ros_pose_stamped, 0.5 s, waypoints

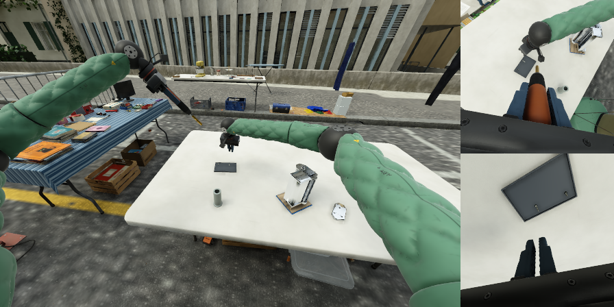R 977 129 131, 33 -2 -94, 13 99 2, 8. L 794 345 483, 26 -55 -79, -90 -43 0, 29. Base. Camera 154 19 669, 82 11 -56, 14 -99 0
right_pose: {position: {x: 0.9767, y: 0.1291, z: 0.1311}, orientation: {x: 0.067, y: 0.984, z: -0.001, w: 0.167}}
right_gripper: {position: 0.0080}
left_pose: {position: {x: 0.7944, y: 0.3445, z: 0.4833}, orientation: {x: 0.801, y: -0.505, z: 0.273, w: 0.171}}
left_gripper: {position: 0.0295}
base: {forward: 0.0000, left: 0.0000, turn_left: 0.000}

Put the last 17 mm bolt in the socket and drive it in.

right_pose: {position: {x: 0.9862, y: 0.1412, z: 0.0484}, orientation: {x: -0.023, y: 0.989, z: 0.003, w: 0.148}}
right_gripper: {position: 0.0090}
left_pose: {position: {x: 0.7941, y: 0.3441, z: 0.4843}, orientation: {x: 0.800, y: -0.505, z: 0.275, w: 0.173}}
left_gripper: {position: 0.0000}
